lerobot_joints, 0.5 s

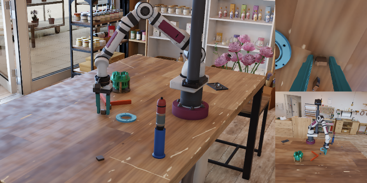R joints -38 46 101 -16 39 107, 329 240 16, 1 -5 -100, 97 26 0, 34. Camera -580 1514 665, 47 -82 -33, -86 -51 3
{"j1.pos": -38.1, "j2.pos": 45.7, "j3.pos": 101.5, "j4.pos": -15.7, "j5.pos": 39.4, "j6.pos": 107.2, "grip.pos": 42}

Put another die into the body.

{"j1.pos": -38.0, "j2.pos": 45.3, "j3.pos": 101.5, "j4.pos": -15.9, "j5.pos": 39.9, "j6.pos": 107.0, "grip.pos": 0}
